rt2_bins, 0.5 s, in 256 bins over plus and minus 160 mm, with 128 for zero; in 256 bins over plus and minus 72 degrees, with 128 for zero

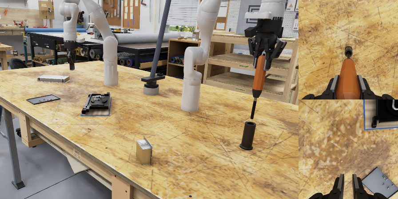R 375 -300 931, 0 0 -100, 71 70 0, 15. L 256 715 1086, 0 1 -100, -36 -93 -1, 32. Camera 1137 976 1203, -72 -62 -31, -67 74 5

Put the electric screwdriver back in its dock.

0 128 128 128 128 128 128 210 128 127 116 128 128 128 255
